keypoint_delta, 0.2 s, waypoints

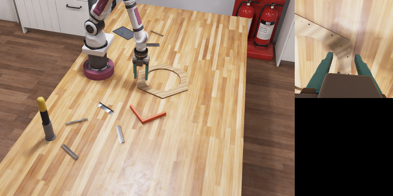R -12 1049 1348, 1 100 1, -98 0 20, 48. Camera 1107, 1 66 75, 100 -2 0

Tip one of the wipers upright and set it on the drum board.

R482497451509500464485500526
